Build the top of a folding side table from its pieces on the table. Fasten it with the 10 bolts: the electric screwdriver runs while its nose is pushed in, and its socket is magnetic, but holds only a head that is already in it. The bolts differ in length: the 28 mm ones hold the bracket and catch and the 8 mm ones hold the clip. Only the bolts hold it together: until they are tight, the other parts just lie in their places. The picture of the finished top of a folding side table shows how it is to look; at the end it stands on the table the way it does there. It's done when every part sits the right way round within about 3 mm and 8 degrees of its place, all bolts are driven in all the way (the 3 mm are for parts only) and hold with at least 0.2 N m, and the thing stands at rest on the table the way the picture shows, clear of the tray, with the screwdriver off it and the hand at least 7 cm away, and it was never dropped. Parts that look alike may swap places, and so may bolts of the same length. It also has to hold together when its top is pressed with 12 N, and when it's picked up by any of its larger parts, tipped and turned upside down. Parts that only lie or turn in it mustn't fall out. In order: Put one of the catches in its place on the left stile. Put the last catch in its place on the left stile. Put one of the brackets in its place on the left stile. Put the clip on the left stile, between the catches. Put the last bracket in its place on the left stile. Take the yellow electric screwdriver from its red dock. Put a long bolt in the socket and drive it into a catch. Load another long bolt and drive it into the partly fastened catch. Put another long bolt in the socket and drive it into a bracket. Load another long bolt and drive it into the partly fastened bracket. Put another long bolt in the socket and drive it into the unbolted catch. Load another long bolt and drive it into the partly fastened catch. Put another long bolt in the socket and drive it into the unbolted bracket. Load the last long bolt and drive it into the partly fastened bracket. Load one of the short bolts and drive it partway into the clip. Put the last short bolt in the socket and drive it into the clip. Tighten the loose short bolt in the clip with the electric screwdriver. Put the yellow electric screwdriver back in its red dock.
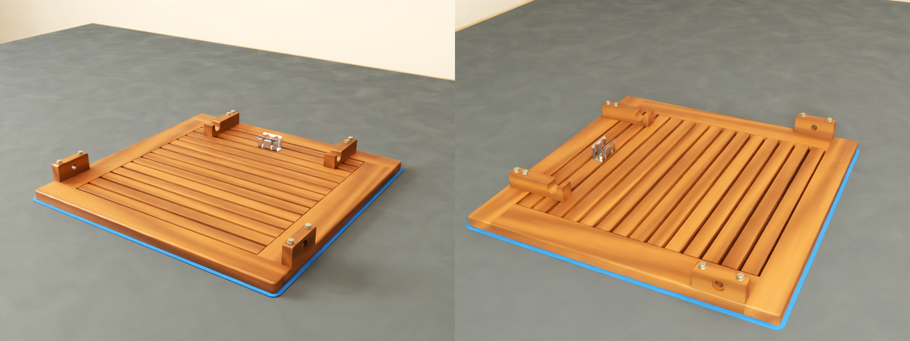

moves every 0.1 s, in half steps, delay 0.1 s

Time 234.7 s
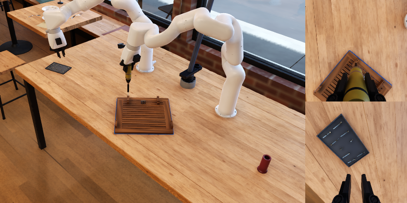C537 R362753699514599496589489544020e456658703 L477726623483597519574500568033e592647607

R463522532506568510500
R463522535504570510500
R464522529502570511500
R466520533502566511500
R472526527501558509500
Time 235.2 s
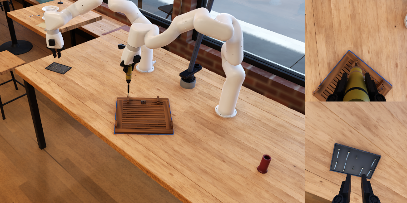C537 R353759707503600495598497483020e452661702 L477727623483597519574500568033e592647607

R478540521499546506500
R486552511499530506500
R493558507499516503500
R497548499
R501530502
